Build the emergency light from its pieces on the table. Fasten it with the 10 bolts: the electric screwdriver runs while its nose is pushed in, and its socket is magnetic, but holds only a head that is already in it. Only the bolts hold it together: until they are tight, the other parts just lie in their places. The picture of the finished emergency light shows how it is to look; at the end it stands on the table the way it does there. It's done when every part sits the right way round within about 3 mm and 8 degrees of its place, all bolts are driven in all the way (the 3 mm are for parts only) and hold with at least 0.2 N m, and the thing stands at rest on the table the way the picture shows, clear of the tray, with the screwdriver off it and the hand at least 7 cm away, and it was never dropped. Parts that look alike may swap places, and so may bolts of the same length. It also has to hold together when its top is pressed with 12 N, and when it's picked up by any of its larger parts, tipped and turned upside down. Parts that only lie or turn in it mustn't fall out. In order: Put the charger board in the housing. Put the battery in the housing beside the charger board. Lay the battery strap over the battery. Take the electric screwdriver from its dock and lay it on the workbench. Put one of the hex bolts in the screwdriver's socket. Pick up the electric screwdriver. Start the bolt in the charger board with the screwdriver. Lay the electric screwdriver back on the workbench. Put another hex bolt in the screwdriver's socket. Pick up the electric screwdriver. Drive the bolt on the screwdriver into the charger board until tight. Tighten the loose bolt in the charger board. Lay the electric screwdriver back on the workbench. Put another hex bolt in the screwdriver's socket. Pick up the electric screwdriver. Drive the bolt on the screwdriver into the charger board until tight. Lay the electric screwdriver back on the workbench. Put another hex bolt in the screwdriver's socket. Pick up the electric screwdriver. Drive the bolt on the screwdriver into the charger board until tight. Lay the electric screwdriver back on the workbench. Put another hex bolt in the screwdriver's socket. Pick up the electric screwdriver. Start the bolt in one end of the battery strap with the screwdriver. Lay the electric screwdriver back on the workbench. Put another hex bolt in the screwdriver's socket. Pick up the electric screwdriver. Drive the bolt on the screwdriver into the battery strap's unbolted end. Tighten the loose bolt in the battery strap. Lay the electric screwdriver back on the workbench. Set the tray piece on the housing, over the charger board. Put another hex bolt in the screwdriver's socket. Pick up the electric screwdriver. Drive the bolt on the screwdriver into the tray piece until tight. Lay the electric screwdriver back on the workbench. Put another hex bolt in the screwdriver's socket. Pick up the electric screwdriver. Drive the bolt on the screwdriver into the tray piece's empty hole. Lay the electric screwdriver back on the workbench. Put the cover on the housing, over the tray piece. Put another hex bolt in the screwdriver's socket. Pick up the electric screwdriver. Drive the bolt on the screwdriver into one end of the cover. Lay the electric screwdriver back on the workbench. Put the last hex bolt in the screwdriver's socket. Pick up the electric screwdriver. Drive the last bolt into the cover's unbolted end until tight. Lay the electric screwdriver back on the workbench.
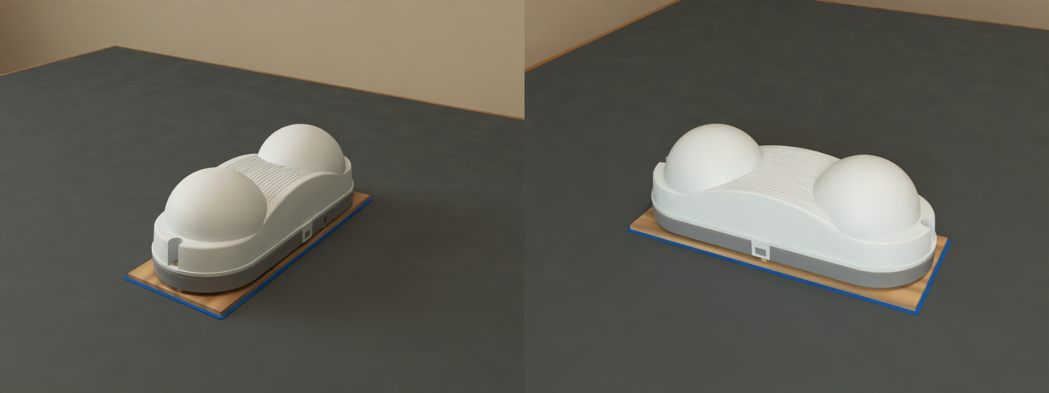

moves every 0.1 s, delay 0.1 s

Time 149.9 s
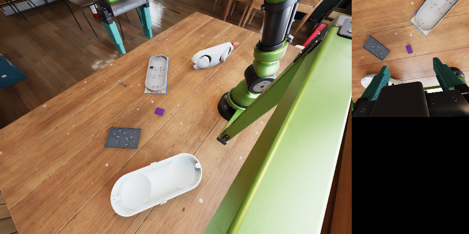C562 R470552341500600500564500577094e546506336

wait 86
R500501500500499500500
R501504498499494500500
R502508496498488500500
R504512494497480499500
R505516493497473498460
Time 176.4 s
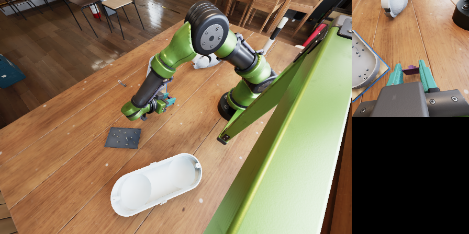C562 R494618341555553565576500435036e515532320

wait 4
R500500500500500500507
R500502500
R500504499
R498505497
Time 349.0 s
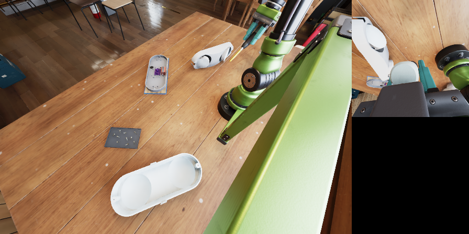C562 R589587404467592478556500417034e574503354

R457509465492489510500
R457508465492488509500
R458508466491487508500
R459510467491486508500
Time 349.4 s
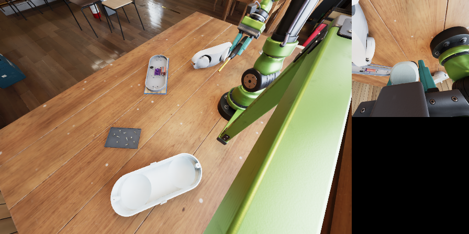C562 R570592388460583461570500429034e574502349

R459512466491486507500
R460512465492485506500
R460511466492485505500
R460511466492484504500
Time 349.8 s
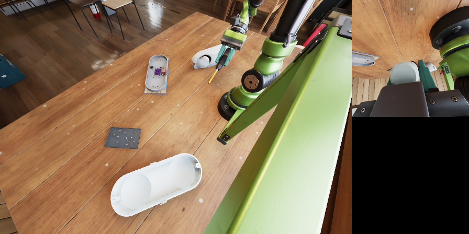C562 R552597373463572442584500446034e570502350

R461511465492483504500
R462511465493483503500e472507508
R463511465493482502500
R464512466493481502500
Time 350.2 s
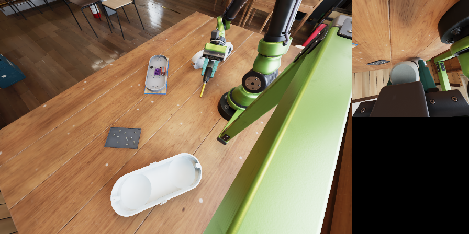C562 R535602358476563426595500469034e560505354

R464512468494481502500
R464513468495480501500
R464515468495479500500
R464515468495478500500
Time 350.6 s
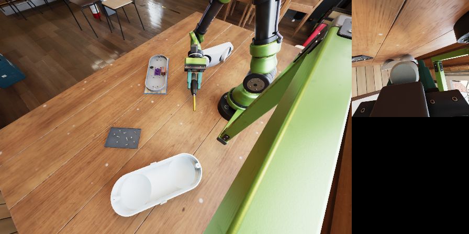C562 R519607343500555417600500500034e545511357

R465514469496478500500
R465514469497478499500
R464514470497477499500
R466515472498477499500
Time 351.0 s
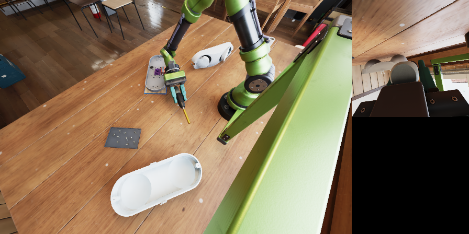C562 R503614329530550419594499534034e527522356

R468516475499478500500
R472514479499480500500
R476511483499483500500
R481510487499487500500
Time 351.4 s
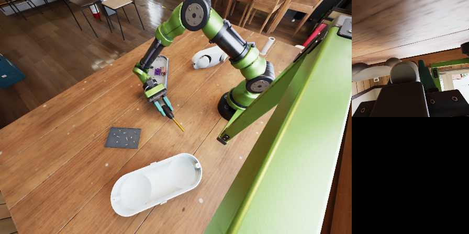C562 R490620319556548432577499564034e512538351

R486510491500490500500
R491510494500494500500
R495510497499497500500
R498509499
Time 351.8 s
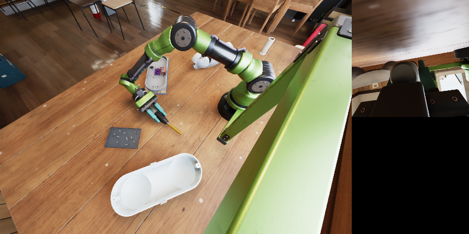C562 R483625314567547442566500575034e505549347

R500508500500499500500
R500506501
R500504501
hold
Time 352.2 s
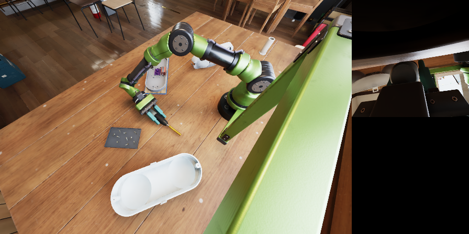C562 R483629314568547443564500577034e504552347

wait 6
R500502500500500500514
hold
hold
hold
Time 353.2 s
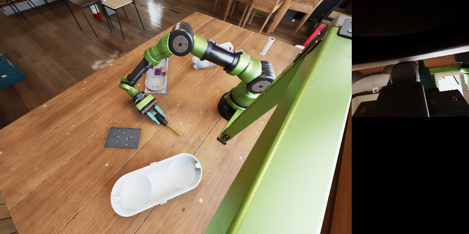C562 R483629314567547443564500577034e504552347

hold
hold
hold
hold
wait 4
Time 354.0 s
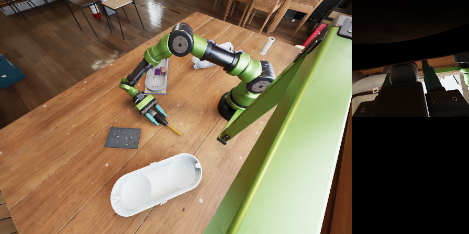C562 R483629314568547443564500577048e504552347

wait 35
R499499501
R496497504
R491494507
R487491510
R485486511501501500500
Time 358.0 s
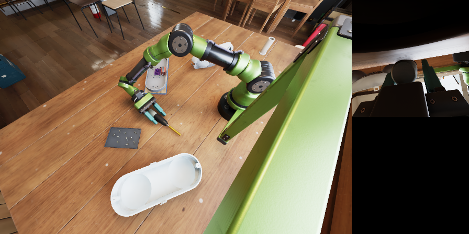C562 R481628316568547443564500577048e504553348

R484482511502502501500
R482477506504505502461
R480472497509509503500
R477471489514513506500
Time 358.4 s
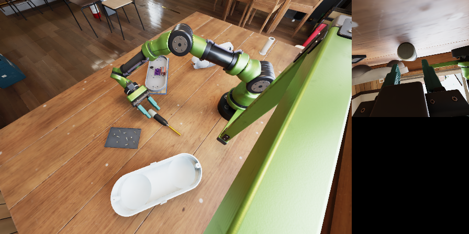C562 R473620320564550442567498574048e504553349

R472473484518517508500
R468477482521520509500
R466481481523522510500
R466486481523523511500
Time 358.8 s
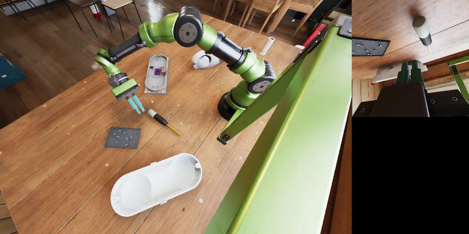C562 R461608314544571445584490553009e509540340

R466489482523523511500
R468494484523523510500
R469500485522521510500
R474506488518517509500
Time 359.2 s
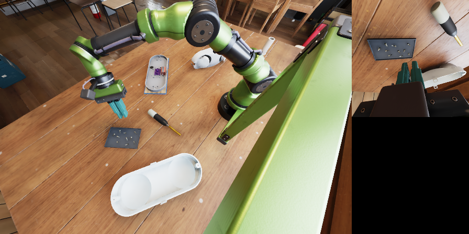C562 R446603306515592465598491517009e514532326

R481511492514513506500e499506483
R488514495509509504500
R493512497505505503500
R497508498e499502500
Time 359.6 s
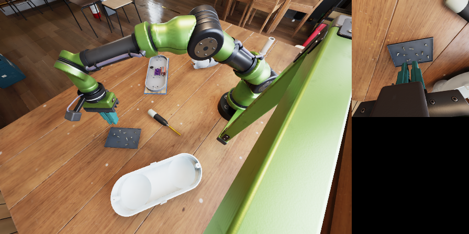C562 R438606302500599484600499495009e514535318

hold
R500500501500500500500
hold
hold
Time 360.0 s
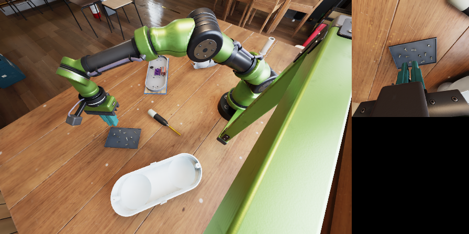C562 R437608301499599486600500494009e513535318

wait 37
R501501499
R504503498501500500500
R508505496502500500500e504494500
R515510494503500500500e507490502
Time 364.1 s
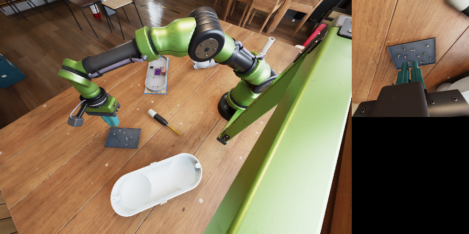C562 R438609301499599487600500494009e514535317

R521514492504500500500e509487502
R526518489505500499500e510487501
R529520488505500499500e510489500
R527518489505499500500e508491499
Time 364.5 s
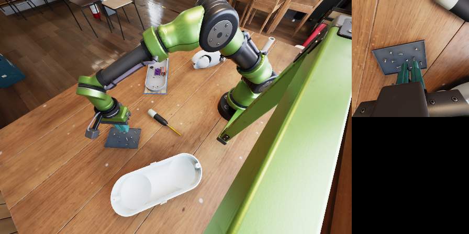C562 R448616297499600493600500494009e518529318

R522514490505499500500
R515510493e503497499
R510506496502500500500
R505502499
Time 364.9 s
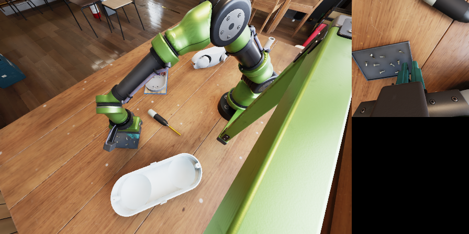C562 R457622293499600499600501494009e521526317

hold
hold
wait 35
R500502500
R500506500e496503505
